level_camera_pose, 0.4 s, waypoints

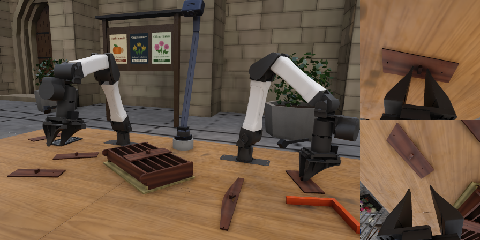R -430 252 865, -5 98 -19, 49 19 85, 46. L 421 346 821, -1 100 0, 6 0 100, 31. Camera 368, 0 19 98, 100 -1 0
R393563466495598481549519585046 L605587455499600500506500600031

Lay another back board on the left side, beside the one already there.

R377579466499600494507506600042
